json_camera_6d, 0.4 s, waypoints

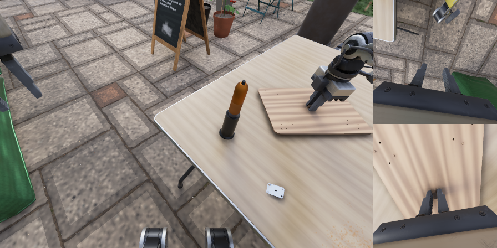R 433 -64 577, 0 61 79, 0 79 -61, 13. L -290 -48 287, 0 61 79, -77 51 -40, 40. Base. Head 0 52. Camera 441, 0 -62 -79
{"right": {"position": [0.433, -0.064, 0.577], "rotation": [1.000, 0.001, 0.003, 0.001, 0.790, -0.614], "gripper": 0.013}, "left": {"position": [-0.290, -0.048, 0.287], "rotation": [0.643, 0.605, -0.470, -0.766, 0.507, -0.395], "gripper": 0.040}, "base": [0.000, 0.000, 0.000], "head": [0.000, 0.907]}

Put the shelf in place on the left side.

{"right": {"position": [0.433, -0.070, 0.569], "rotation": [1.000, 0.001, 0.004, 0.002, 0.790, -0.614], "gripper": 0.000}, "left": {"position": [-0.290, -0.048, 0.287], "rotation": [0.643, 0.605, -0.470, -0.766, 0.507, -0.395], "gripper": 0.040}, "base": [0.000, 0.000, 0.000], "head": [-0.002, 0.907]}
